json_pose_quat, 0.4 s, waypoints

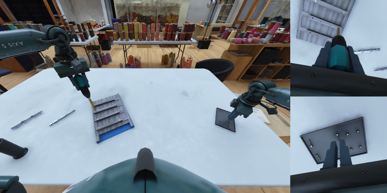R 442 -486 40, 1 0 -100, -82 57 -1, 7. L 495 303 217, -1 0 -100, -57 82 0, 33. Base. Head 0 42. Camera 113 0 494, 74 0 -67, 0 -100 0
{"right": {"position": [0.442, -0.486, 0.040], "rotation": [0.006, -0.463, 0.886, -0.002], "gripper": 0.007}, "left": {"position": [0.495, 0.303, 0.217], "rotation": [0.004, 0.297, -0.955, -0.001], "gripper": 0.033}, "base": [0.000, 0.000, 0.000], "head": [0.001, 0.732]}

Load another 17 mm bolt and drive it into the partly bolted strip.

{"right": {"position": [0.442, -0.486, 0.028], "gripper": 0.009}, "left": {"position": [0.495, 0.303, 0.215], "gripper": 0.000}}
